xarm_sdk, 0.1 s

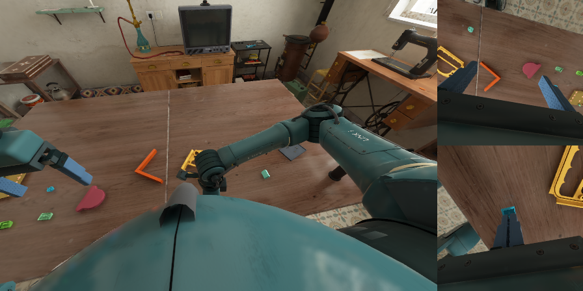R 288 -30 61, -1 0 -100, 99 -14 -1, 2. L 289 284 299, 0 0 -100, 0 100 0, 110. Base. Camera 104 -15 570, 62 -12 -77, -20 -98 0
right.set_servo_cartesian([288.4, -29.5, 61.1, -179.6, 0.1, 82.0])
right.set_gripper_position(14)
left.set_servo_cartesian([288.9, 284.0, 299.4, 180.0, -0.1, -179.8])
left.set_gripper_position(850)
base.move(0.0, 0.0, 0.0)

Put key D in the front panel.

right.set_servo_cartesian([310.8, -19.7, 65.1, -179.6, 0.1, 65.0])
right.set_gripper_position(0)
left.set_servo_cartesian([289.0, 284.0, 299.6, 180.0, 0.0, -179.8])
base.move(-0.2, 0.0, 0.0)
